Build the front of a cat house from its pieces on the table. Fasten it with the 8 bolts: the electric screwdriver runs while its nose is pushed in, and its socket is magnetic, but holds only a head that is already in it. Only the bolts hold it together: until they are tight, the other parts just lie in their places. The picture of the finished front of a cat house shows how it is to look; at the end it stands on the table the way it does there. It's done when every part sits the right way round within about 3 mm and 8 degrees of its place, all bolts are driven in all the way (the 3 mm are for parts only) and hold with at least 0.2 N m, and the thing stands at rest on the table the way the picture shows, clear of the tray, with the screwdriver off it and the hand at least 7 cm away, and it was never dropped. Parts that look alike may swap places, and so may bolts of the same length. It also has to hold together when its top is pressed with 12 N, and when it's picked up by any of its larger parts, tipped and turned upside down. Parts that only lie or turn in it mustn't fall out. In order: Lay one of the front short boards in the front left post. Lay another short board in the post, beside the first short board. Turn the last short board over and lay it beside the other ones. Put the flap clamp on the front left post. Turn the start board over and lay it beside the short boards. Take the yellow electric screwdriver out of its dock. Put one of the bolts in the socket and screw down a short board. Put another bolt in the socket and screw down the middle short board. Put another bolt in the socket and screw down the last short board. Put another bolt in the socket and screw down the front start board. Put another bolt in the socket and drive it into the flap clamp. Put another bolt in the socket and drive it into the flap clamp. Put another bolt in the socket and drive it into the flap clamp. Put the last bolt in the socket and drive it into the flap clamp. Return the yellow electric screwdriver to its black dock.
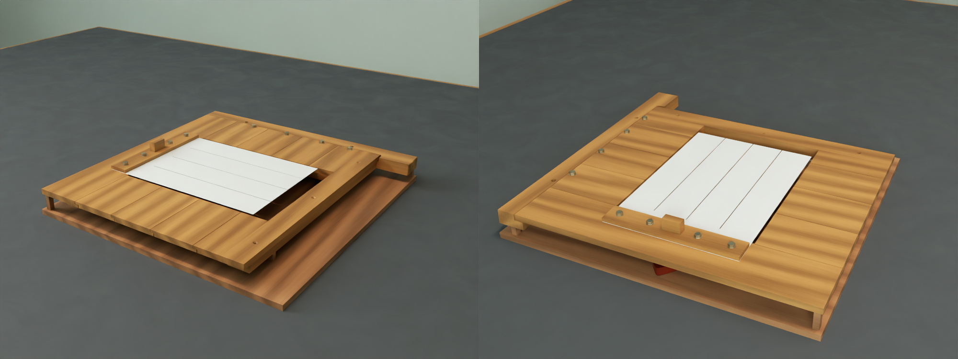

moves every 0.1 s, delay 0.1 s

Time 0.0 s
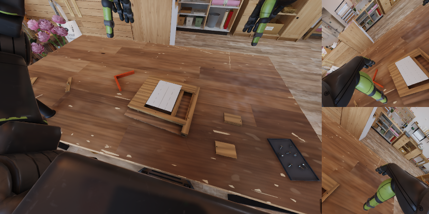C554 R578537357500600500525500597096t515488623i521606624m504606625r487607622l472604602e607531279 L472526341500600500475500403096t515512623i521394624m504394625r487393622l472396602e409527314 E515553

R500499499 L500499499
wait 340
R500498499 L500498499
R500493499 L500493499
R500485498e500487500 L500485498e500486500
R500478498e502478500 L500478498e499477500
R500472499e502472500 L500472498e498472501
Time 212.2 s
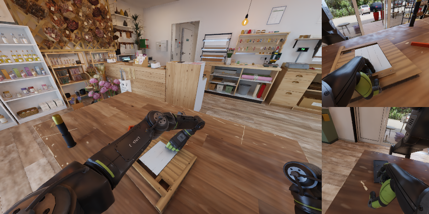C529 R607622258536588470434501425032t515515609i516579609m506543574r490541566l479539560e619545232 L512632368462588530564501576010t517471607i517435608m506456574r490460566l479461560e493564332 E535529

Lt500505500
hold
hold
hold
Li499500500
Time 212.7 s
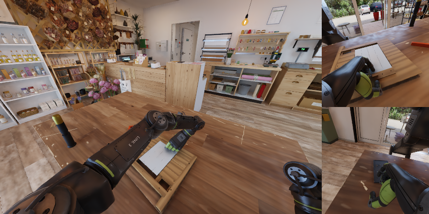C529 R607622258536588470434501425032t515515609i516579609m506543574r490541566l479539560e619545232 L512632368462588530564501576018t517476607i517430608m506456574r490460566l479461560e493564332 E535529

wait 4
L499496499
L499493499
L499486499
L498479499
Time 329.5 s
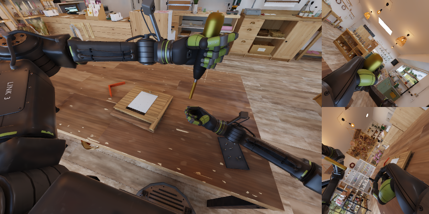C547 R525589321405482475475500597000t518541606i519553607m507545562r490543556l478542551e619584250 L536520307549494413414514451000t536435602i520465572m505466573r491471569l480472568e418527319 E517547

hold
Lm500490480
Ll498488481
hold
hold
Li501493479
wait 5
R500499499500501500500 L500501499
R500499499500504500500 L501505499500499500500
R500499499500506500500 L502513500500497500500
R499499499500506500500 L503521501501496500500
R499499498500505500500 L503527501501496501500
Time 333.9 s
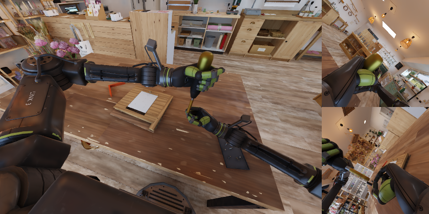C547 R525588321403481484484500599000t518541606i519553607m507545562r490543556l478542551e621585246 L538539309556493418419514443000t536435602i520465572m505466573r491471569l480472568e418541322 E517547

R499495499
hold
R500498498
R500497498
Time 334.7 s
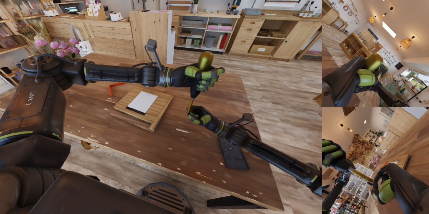C547 R526586321403482484484499599000t518541606i519553607m507545562r490543556l478542551e621584246 L538539309556493418419514443000t536435602i520465572m505466573r491471569l480472568e418541322 E517547

R499499500500489500500
R500499500500490500500
R500499499500498500500
R500498498500508500500 Lm499490480
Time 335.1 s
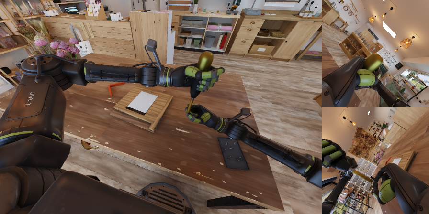C547 R526586321406481470470499595000t517541606i519553607m507545562r490543556l478542551e620580252 L538539309556493418419514443000t536435602i520465572m506466573r491471569l480472568e418541322 E517547

R500498497500514500500
R500498497500516499500
R500499498499516499500
R499499498499515500500
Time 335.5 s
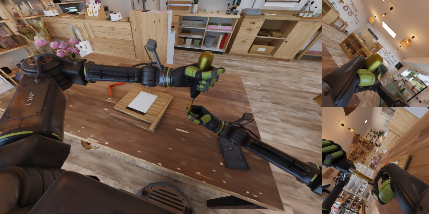C547 R526585321403482486486499599000t517541606i519553608m507545562r490543556l478542551e621584245 L538539309556493418419514443000t536435602i520465572m505466573r491471569l480472568e418541322 E517547

R499499499500505500500
R499499500500493500500 Lm500490480
R500498501501487500500
R500499500501487500500t501503498
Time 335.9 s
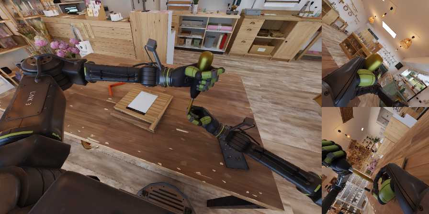C547 R525585322402482493493500600000t517541606i519553608m507545562r490543556l478542551e621587243 L538539309556493418419514443000t536435602i520465572m505466573r491471569l480472568e418541322 E517547

R499499499500491500500
R499498499
hold
hold
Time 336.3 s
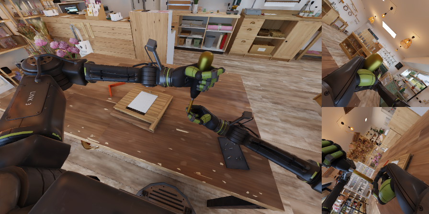C547 R526585321404482481480500598000t517541606i519553607m507545562r490543556l478542551e621582248 L538539309556493418419514443000t536435602i520465572m505466573r491471569l480472568e418541322 E517547

Re501494504
hold
hold
hold
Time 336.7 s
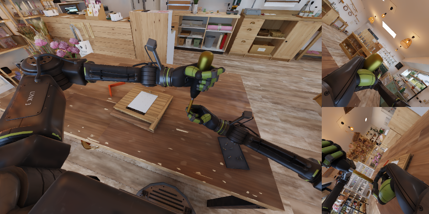C547 R526585321404482481481500598000t517541606i519553607m507545562r490543556l478542551e622580249 L538539309556493418419514443000t536435602i520465572m505466573r491471569l480472568e418541322 E517547

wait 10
Lt498491495
hold
hold
hold
hold
hold
hold
hold
hold
Lt498490493
hold
hold
hold
R500500499t500502499i500498499
Rt500501500i500499500
Rt500498500i500502500 Lt498491494
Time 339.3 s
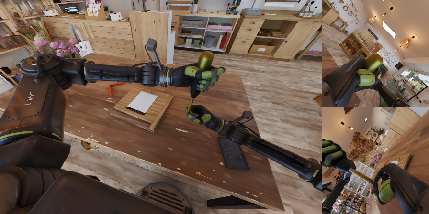C547 R526585321404482481481499598000t517541606i519553608m507545562r490543556l478542551e622580249 L538539309556493418419514443000t537435602i520465572m505466573r491471569l480472568e418541322 E517547

Rt500496500i500504500
Rt500493500i499508500m500500502r500499501l500499501
Rm500499506r500499502
Rm500499508r500498506l501498505
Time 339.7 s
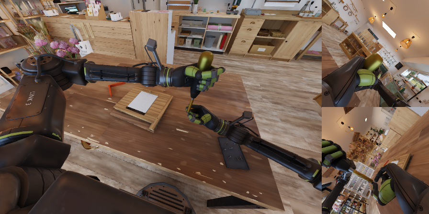C547 R526585321404482481481500598000t517537606i519558608m507545563r490543556l478541551e622580249 L538539309556493418419514443000t537435602i520465572m505466573r491471569l480472568e418541322 E517547

Rt500498501m500499507r500499504l501499504
R500499499m499500506r500499507 Lt497491495
R502500499r500499505l500500502
R506502500r500499503
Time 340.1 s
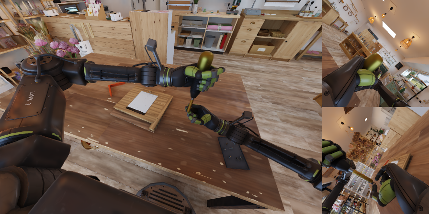C547 R526585321404482481481500598005t517533606i518562608m507543572r490541562l478540555e622580249 L538539309556493418419514443000t537435602i520465572m505466573r491471569l480472568e418541322 E517547

R510505502501499499500m500500501r500500502l500500502
R513507505502498498500 L499498500
R515507508502497495500l501500502 L498498503501498500500
R515505511503495492500 L497501509500497499500r499487478
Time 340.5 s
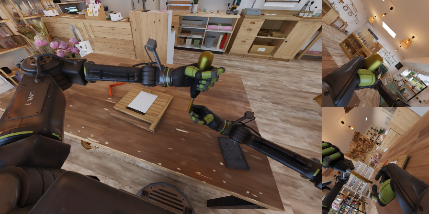C547 R530588323404483479479499598005t517532607i518562608m506543574r490540566l478540557e622579249 L538539309556493418419514443000t536436603i520465572m505466573r491471569l480472568e418541322 E517547

R515504515505493489500 L494505518500494498500
R515503517506491487500l500500501 L491511528500492498500
R518504518506490486500 L489516535501490497500
R520505519506490486500 L488520537501488497500
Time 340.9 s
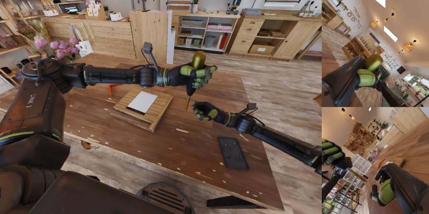C547 R537591328405499469470496595005t517532607i518562608m506543574r490540566l479539559e621572256 L536542317563491423424516437000t536436603i520465572m505466573r491471569l480472568e415545322 E517547

R522505519506491486500 L488521539500487497500
R522504519506491486500 L488521539500487498500
R523505519506491486500 L489521538501487499500t498490494
R524505519506491487500 L489520539501486499500
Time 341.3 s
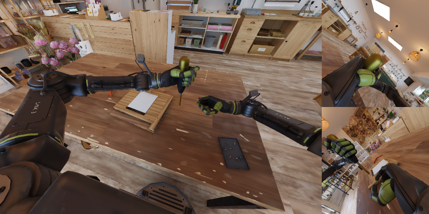C547 R546594336412521457456496590005t517532607i518562608m506543574r490540566l479539559e616565266 L532551335575488435438519424000t536436603i520465572m505466572r491471569l480472568e412555320 E517547

R524505517505492488500 L489520539500486500500
R520504514504493490500 L489520539500486501500
R513502509503495493500 L489520539501486502500t497490493
R507501504502498496500 L490521537501486503500
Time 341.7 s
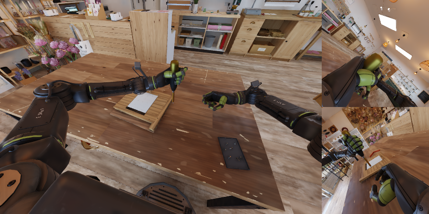C547 R557598344423539450445498583005t517532607i518562608m506543574r490540566l479539559e607562276 L528561353587487452455520413000t537436603i520465572m505466572r491471569l480472568e411562318 E517547

L491521535501487503500
R501499499 L492520530501489503500
L494518523500491502500l498489481
L497515514500494502500
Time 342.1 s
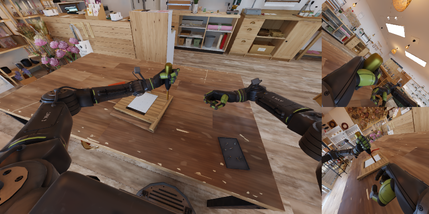C547 R559599345425543449443499582005t517532607i518562608m506543574r490540566l479539559e605562278 L524571369594491468471519406000t536435602i520465572m505466572r491471569l480472568e412568318 E517547

L499511505r498487478
L500505500
hold
hold
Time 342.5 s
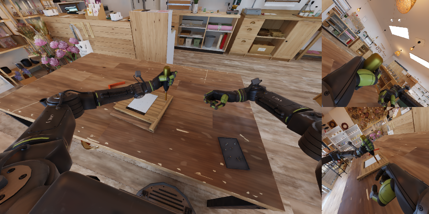C547 R559599345425543449443499582005t517532607i518562608m506543574r490540566l479539559e605562278 L523577373596491473475519405000t536435602i520465572m505466572r491471569l479472568e414572318 E517547

hold
hold
L500498499500500501500l499488481
hold
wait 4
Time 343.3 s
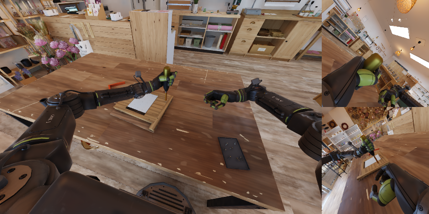C547 R559599345425543449443499582005t517532607i518562608m506543574r490540566l479539559e605562278 L523577374596491473475518405000t536435602i520465572m505466572r491471569l480472568e414572318 E517547

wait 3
Lr499487478l498489481
hold
L500500498
L500502498
L500502498
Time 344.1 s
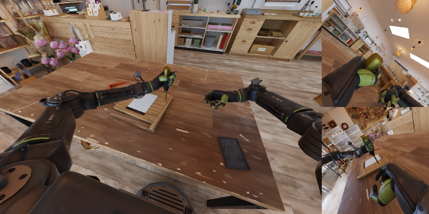C547 R559599345425543449443499582005t517532607i518562608m506543574r490540566l479539559e605562278 L523577373596491473475518405000t536435602i520465572m505466572r491471569l480472568e414572318 E517547

L500500498
L500500498
L500500499
L500500499
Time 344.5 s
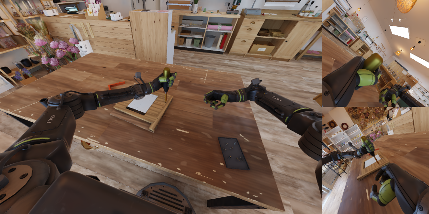C547 R559599345425543449443499582005t517532607i518562608m506543574r490540566l479539559e605562278 L523578373596491473475519405000t536435602i520465572m505466572r491471569l480472568e414572317 E517547

Lt498491494l499488481
hold
hold
Le501505499
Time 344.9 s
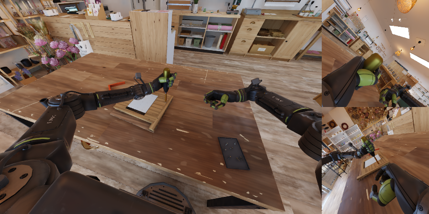C547 R559599345425543449443499582005t517532607i518562608m506543574r490540566l479539559e605562278 L523579373596491473475518405000t536435602i520465572m505466572r491471569l480472568e414573317 E517547

hold
L500500498
L500500499
L501501499
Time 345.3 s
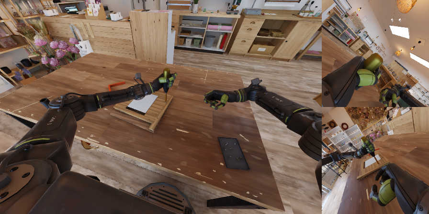C547 R559599345425543449443499582005t517532607i518562608m506543574r490540566l479539559e605562278 L523579373596491473475518405000t536435602i520465572m505466572r491471569l480472568e414574317 E517547

L501502498l498489481
L500502498
L500502499
L500503499t497491495
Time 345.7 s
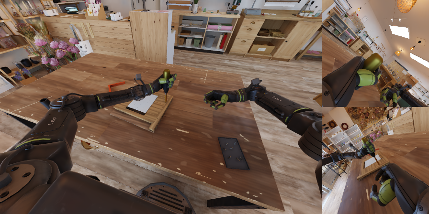C547 R559599345425543449443499582005t517532607i518562608m506543574r490540566l479539559e605562278 L523580373596492473475519405000t536435602i520465572m505466572r491471569l480472568e414575317 E517547

L500504499
L500504499
hold
hold
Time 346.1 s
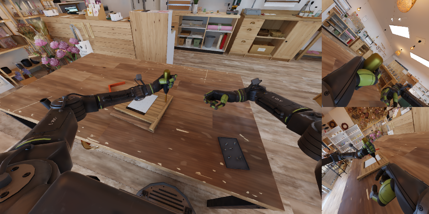C547 R559599345425543449443499582005t517532607i518562608m506543574r490540566l479539559e605562279 L523581373596492473475519405000t536435603i520465572m506466572r491471569l480472568e414575317 E517547

hold
L499503500l499488481
hold
Lt497490494
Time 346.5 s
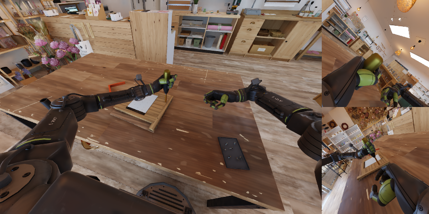C547 R559599345425543449443499582005t517532607i518562608m506543574r490540566l479539559e605562279 L523581374596492473475519405000t536435603i520465572m506466572r491471569l480472568e414575317 E517547

hold
L499503499r498487478
hold
Ll498489481
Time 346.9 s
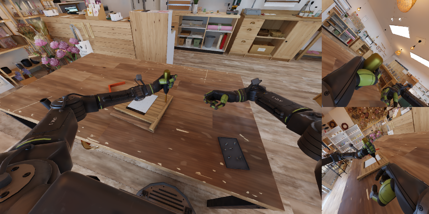C547 R559599345425543449443499582005t517532607i518562608m506543574r490540566l479539559e605562279 L523581373596492473475519405000t536435603i520465572m506466572r491471569l480472568e414575317 E517547

Lt498490493
hold
L499503500m499490480
hold
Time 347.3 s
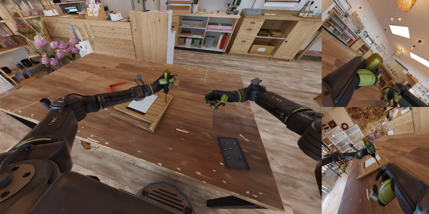C547 R559599345425543449443499582005t517532607i518562608m506543574r490540566l479539559e605562279 L523581373596492473475519405000t537435602i520465572m506466572r491471569l480472568e414575317 E517547

hold
hold
L499503499
hold
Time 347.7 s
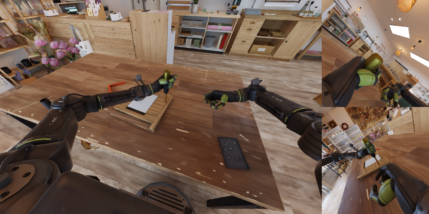C547 R559599345425543449443499582005t517532607i518562608m506543574r490540566l479539559e605562279 L523581374596492473475519405000t537435602i520465572m505466572r491471569l480472568e414575317 E517547

hold
hold
hold
L499503500
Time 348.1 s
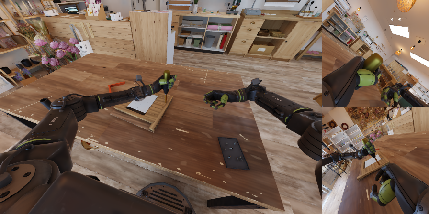C547 R559599345425543449443499582005t517532607i518562608m506543574r490540566l479539559e605562279 L523581373596492473475519405000t537435602i520465572m505466572r491471569l480472568e414576317 E517547

Lt497490493
hold
hold
Lm500490480
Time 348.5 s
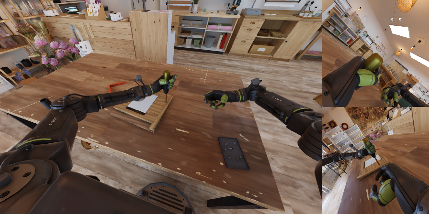C547 R559599345425543449443499582005t517532607i518562608m506543574r490540566l479539559e605562279 L523582374596492473475519405000t536435602i520465572m505466572r491471569l480472568e414576317 E517547

L499503499t497491494l499488481
hold
hold
hold
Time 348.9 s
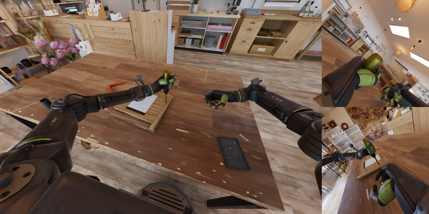C547 R559599345425543449443499582005t517532607i518562608m506543574r490540566l479539559e605562279 L523582373596492473475519405000t536435602i520465572m506466572r491471569l480472568e414576317 E517547

L499503500
Lr499487478
hold
Lt498491495
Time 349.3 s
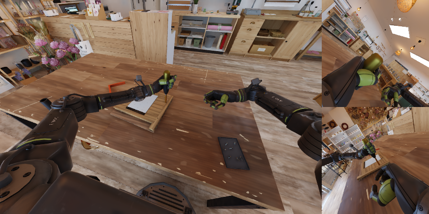C547 R559599345425543449443499582005t517532607i518562608m506543574r490540566l479539559e605562279 L523582374596492473475519405000t536435602i520465572m506466572r491471569l480472568e415576317 E517547

Ll498489481
L499503499
hold
hold
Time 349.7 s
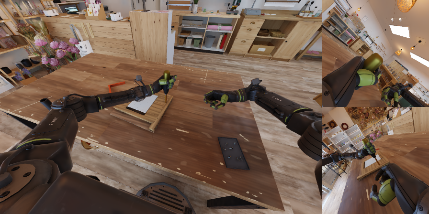C547 R559599345425543449443499582005t517532607i518562608m506543574r490540566l479539559e605562279 L523582374596492473475519405000t537435603i520465572m506466572r491471569l480472568e414576317 E517547

hold
hold
hold
hold
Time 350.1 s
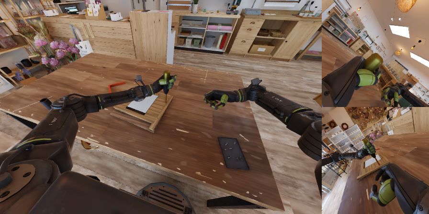C547 R559599345425543449443499582005t517532607i518562608m506543574r490540566l479539559e605562279 L523582373596492473475519405000t537435603i520465572m506466572r491471569l480472568e415576317 E517547

hold
Le502521492
Lr498487478
hold
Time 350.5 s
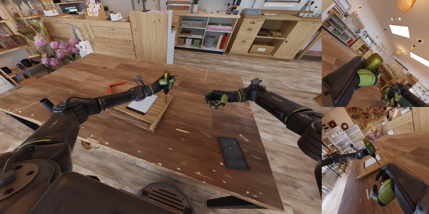C547 R559599345425543449443499582005t517532607i518562608m506543574r490540566l479539559e605562279 L523582373596492473475519405000t537435603i520465572m506466572r491471569l480472568e415579316 E517547

hold
L499503499
hold
hold
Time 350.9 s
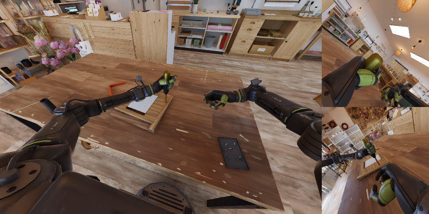C547 R559599345425543449443499582005t517532607i518562608m506543574r490540566l479539559e604562279 L523582373596492473475519405000t537435603i520465572m506466572r491471569l480472568e415581315 E517547

hold
hold
hold
Ll499488481
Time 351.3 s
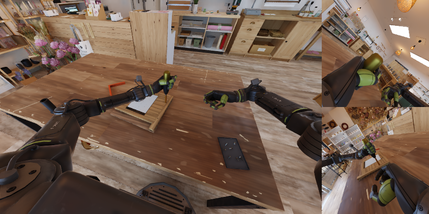C547 R559599345425543449443499582005t517532607i518562608m506543574r490540566l479539559e604562279 L523582373596492473475519405000t537435603i520465572m506466572r491471569l480472568e415581315 E517547

Lm499490480
Lt497490493
hold
hold
hold
hold
Lt497491494l498489481
hold
Lm500490480
hold
Lr499487478
Lt497491495
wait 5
Lt498491494
Ll499488481
hold
Lr498487478
L499502500500499500500i502493481
L499501501500497500500
L499500501499496500500
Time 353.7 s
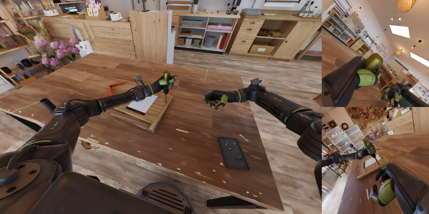C547 R559599345425543449443499582005t517532607i518562608m506543574r490540566l479539559e604562279 L523582374596492474475519405000t537435602i520465572m506467572r491471569l480472568e415581315 E517547

L499497501500497500500
L499495500500497500500l498489481
L499492499
L499490499
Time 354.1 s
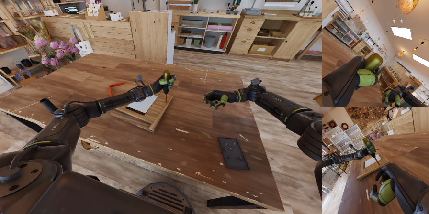C547 R559599345425543449443499582005t517532607i518562608m506543574r490540566l479539559e604562278 L523582374597492478480518404000t537435602i520465572m506467572r491471569l480472568e414583314 E517547

L500491498
Li501493481
hold
hold
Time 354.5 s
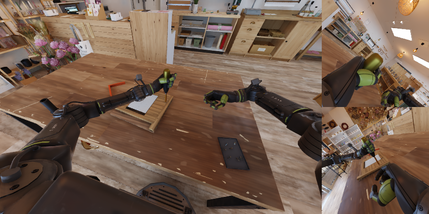C547 R559599345425543449443499582005t517532607i518562608m506543574r490540566l479539559e605562278 L523580374597492479481518404000t537435602i520465572m506467572r491471569l480472567e414583314 E517547

hold
Lm499490480
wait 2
L500494499r499487478
L500489499
L500480498
